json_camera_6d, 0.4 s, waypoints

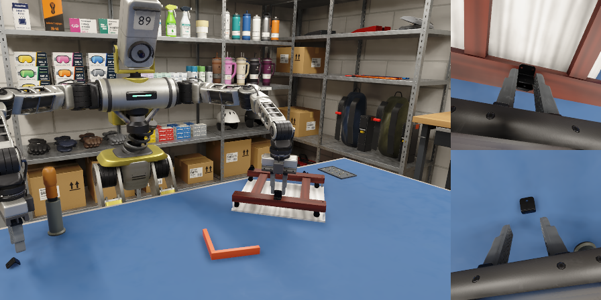R -511 228 833, -1 96 26, -67 -20 72, 43. L 177 135 1135, 0 95 32, 97 8 -24, 25. Base. Camera 507, 1 -96 -26
{"right": {"position": [-0.511, 0.228, 0.833], "rotation": [-0.744, 0.169, -0.646, -0.668, -0.202, 0.717], "gripper": 0.043}, "left": {"position": [0.177, 0.135, 1.135], "rotation": [0.251, -0.314, 0.916, 0.968, 0.080, -0.238], "gripper": 0.025}, "base": [0.000, 0.000, 0.000]}

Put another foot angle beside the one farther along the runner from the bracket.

{"right": {"position": [-0.511, 0.228, 0.833], "rotation": [-0.744, 0.169, -0.646, -0.668, -0.202, 0.717], "gripper": 0.043}, "left": {"position": [0.177, 0.134, 1.135], "rotation": [0.251, -0.314, 0.916, 0.968, 0.080, -0.238], "gripper": 0.037}, "base": [0.000, 0.000, 0.000]}
